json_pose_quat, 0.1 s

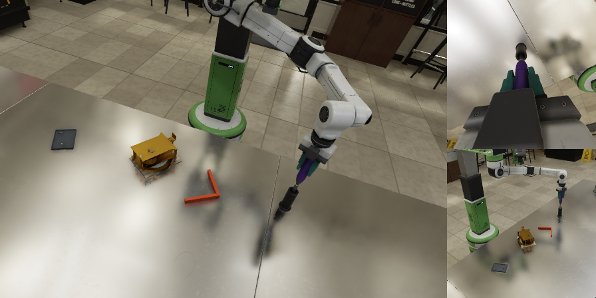R 717 467 219, 0 0 -100, -39 -92 0, 30. Base. Camera 1426 272 846, -73 -9 -68, -28 95 17
{"arm": {"position": [0.717, 0.467, 0.219], "rotation": [0.001, -0.980, 0.200, 0.002], "gripper": 0.030}, "base": [0.000, 0.000, 0.000]}

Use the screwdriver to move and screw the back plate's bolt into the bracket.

{"arm": {"position": [0.717, 0.468, 0.249], "gripper": 0.001}}
